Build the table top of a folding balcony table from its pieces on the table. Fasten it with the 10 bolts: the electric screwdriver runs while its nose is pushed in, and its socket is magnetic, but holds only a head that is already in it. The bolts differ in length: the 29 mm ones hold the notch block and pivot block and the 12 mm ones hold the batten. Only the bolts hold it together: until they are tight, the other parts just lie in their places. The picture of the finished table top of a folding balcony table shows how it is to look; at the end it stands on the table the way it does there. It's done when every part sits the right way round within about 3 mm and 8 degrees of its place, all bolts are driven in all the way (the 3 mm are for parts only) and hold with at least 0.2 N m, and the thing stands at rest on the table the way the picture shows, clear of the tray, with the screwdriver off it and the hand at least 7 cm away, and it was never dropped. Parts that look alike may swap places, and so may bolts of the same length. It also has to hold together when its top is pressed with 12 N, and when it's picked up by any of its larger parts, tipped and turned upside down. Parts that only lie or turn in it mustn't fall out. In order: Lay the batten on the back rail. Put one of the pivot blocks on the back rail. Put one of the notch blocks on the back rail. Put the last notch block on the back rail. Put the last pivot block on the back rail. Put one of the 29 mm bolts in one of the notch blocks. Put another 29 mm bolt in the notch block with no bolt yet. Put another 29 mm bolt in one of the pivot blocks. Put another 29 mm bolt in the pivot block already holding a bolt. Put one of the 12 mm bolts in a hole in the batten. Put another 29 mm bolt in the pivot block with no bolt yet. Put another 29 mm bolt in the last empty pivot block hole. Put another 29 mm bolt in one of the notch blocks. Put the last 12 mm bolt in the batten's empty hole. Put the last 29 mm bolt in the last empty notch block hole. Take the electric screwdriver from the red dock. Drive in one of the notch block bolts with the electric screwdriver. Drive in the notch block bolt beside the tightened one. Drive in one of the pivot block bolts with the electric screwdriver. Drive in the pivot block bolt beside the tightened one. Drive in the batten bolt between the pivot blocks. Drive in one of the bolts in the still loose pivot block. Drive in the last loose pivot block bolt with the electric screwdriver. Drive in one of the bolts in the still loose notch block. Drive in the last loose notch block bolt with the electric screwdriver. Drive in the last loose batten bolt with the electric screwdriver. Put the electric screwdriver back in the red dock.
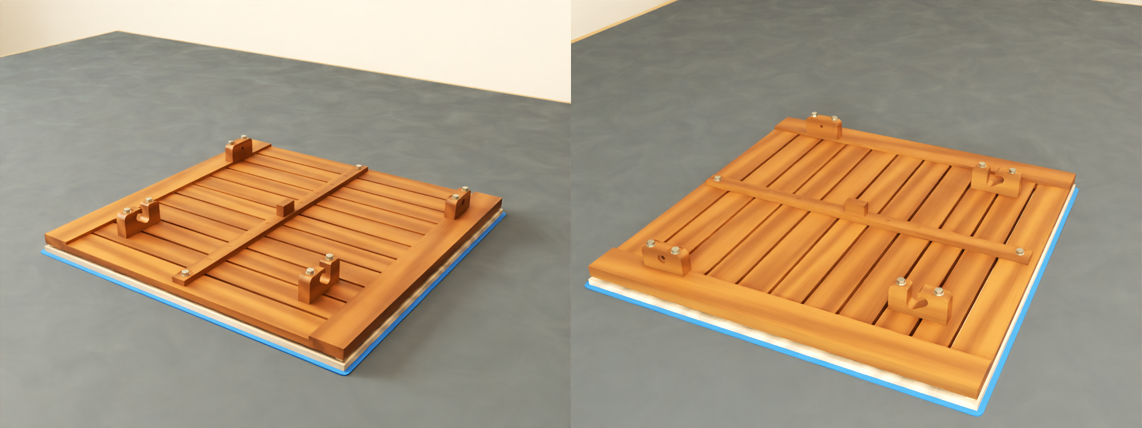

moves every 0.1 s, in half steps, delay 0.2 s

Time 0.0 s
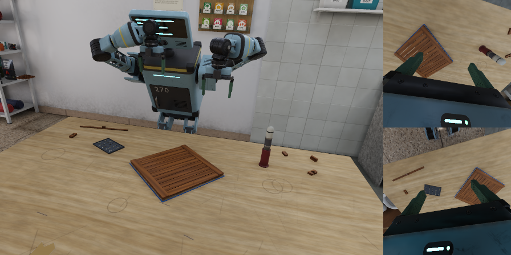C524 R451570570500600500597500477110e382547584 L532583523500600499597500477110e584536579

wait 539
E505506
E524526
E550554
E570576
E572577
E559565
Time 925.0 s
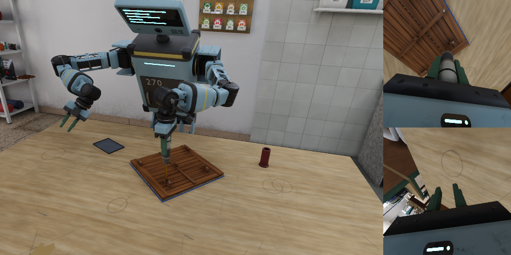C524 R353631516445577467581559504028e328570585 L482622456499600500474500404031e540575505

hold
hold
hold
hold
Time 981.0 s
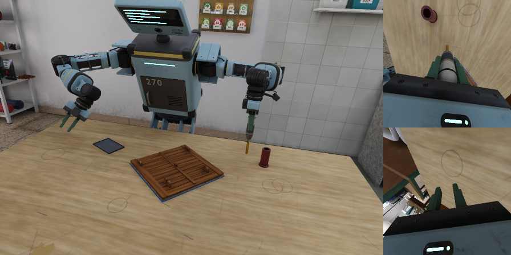C524 R353631516445577467581559504028e328570585 L573607491500600500473500404031e607559560

L581488546e512456571
L570490540
L557492531500500500500
L538498521
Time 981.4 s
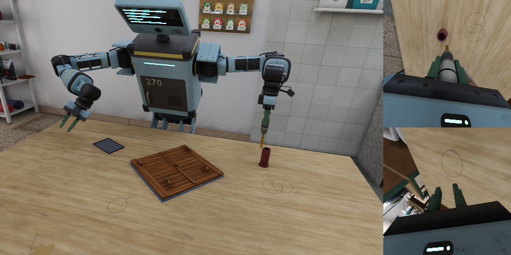C524 R353631516445577467581559504028e328570585 L591605501500600500473500404031e609549576

L519504512
L505504505
hold
hold
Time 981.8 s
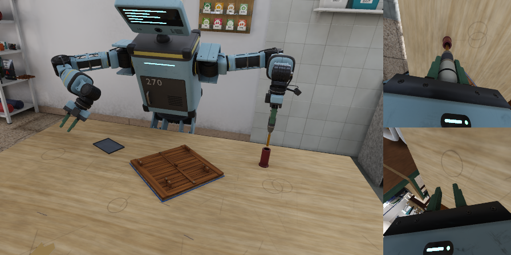C524 R353631516445577467581559504028e328570585 L596605504500600500473500404031e609547580

L500498500
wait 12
L500506500
L500518500
L498532500
L498544500
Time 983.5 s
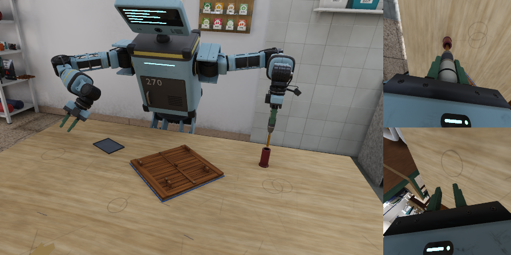C524 R353631516445577467581559504028e328570585 L596607504500600500473500404031e609547580

L498550500
L499550502
L499548502
L498544500
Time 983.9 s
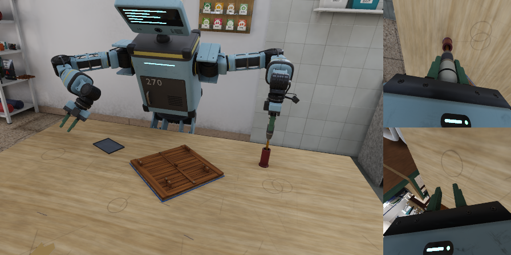C524 R353631516445577467581559504028e328570585 L596615504500600500473500404031e609547579

L498532500
L500520500
hold
L500502500
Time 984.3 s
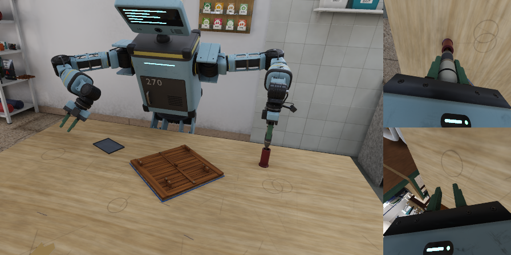C524 R353631516445577467581559505028e328570585 L596626504500600500472500404031e609548577

hold
L500498500
hold
L500500500
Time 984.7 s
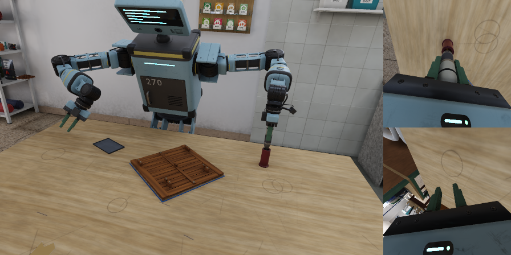C524 R353631516445577467581559504028e328570585 L596627504500600500472500404031e609549576

L500504500
L500508500
L500510500
L500510500
L500508500
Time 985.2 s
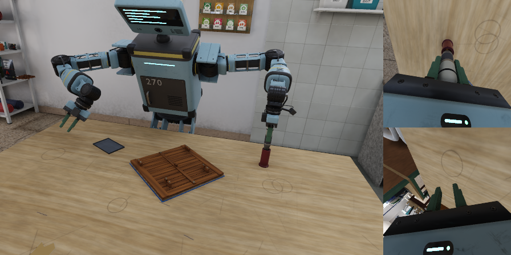C524 R353631516445577467581559504028e328570585 L596628504500600500473500404031e609549576

L498506500
L499506502
L499506502
L500498500500500500500
